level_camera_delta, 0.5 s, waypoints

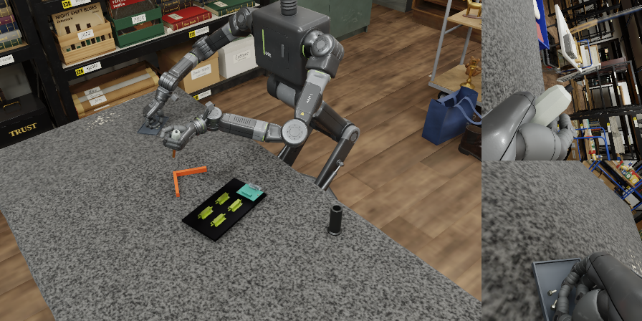R -450 1157 1755, 1 100 0, -85 1 -52, 0, tips 17 42 105, 20 52 107, 6 45 63, -10 43 56, -22 42 51. L -338 898 1321, -96 -25 -9, 1 -37 93, 0, tips 34 -65 102, 21 -41 64, 6 -39 65, -10 -35 60, -22 -33 58. Base. Camera 1155, -3 61 79, 100 5 0

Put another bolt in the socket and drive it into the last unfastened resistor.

R504496496501529501501t503518487i503484488m500499500r500500500l500500500 L500500500500500499500t500500500i500494494m500492495r499492494l500494491 B500500500
